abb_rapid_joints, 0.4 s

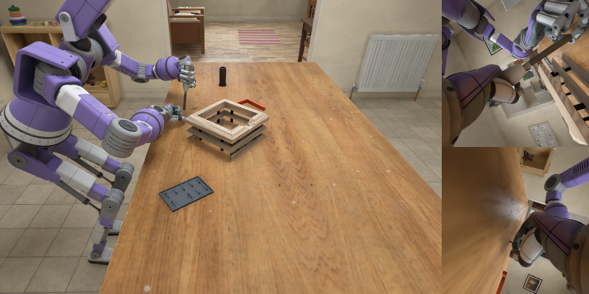R joints 100 36 -101 118 -2 -18 -11, 466 98 15, 79 46 -39, -52 85 -4, 0, tips 18 39 107, 19 52 108, 7 44 70, -10 41 62. L joints 61 46 -23 107 134 -53 -150, 530 83 187, 71 -70 -4, 69 71 -16, 0, tips 36 -65 102, 20 -37 69, 6 -36 68, -9 -32 64. Torso joints 296. Base. Camera 604 -1086 638, 2 83 -56, 100 -2 1
T_ROB_R: MoveAbsJ [99.6,36.4,-100.6,117.9,-2.0,-18.0,-11.2], vmax, fine, tool0;
T_ROB_R: g_MoveTo 0.0;
T_ROB_R: Set_thumb [18.1,39.3,106.6];
T_ROB_R: Set_index [19.1,51.8,107.8];
T_ROB_R: Set_middle [6.8,43.8,69.9];
T_ROB_R: Set_ring [-10.0,40.6,62.2];
T_ROB_L: MoveAbsJ [61.2,46.3,-22.7,106.6,134.1,-52.9,-149.8], vmax, fine, tool0;
T_ROB_L: g_MoveTo 0.0;
T_ROB_L: Set_thumb [35.6,-65.2,101.8];
T_ROB_L: Set_index [20.0,-36.7,69.2];
T_ROB_L: Set_middle [5.7,-35.7,68.4];
T_ROB_L: Set_ring [-9.4,-31.8,64.2];
Set_torso [295.6];
Set_base [0.0,0.0,0.0];

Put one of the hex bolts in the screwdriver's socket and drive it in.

T_ROB_R: MoveAbsJ [99.2,36.4,-100.5,117.6,-2.2,-17.8,-11.3], vmax, fine, tool0;
T_ROB_R: Set_thumb [18.4,40.4,105.6];
T_ROB_R: Set_index [19.2,50.7,106.8];
T_ROB_R: Set_middle [6.8,43.9,70.2];
T_ROB_R: Set_ring [-10.0,40.5,62.2];
T_ROB_L: MoveAbsJ [60.8,46.3,-22.8,106.6,133.8,-52.8,-149.8], vmax, fine, tool0;
T_ROB_L: Set_thumb [33.8,-70.7,98.5];
T_ROB_L: Set_index [21.7,-43.7,57.2];
T_ROB_L: Set_middle [6.2,-45.6,57.3];
T_ROB_L: Set_ring [-10.3,-42.9,50.3];
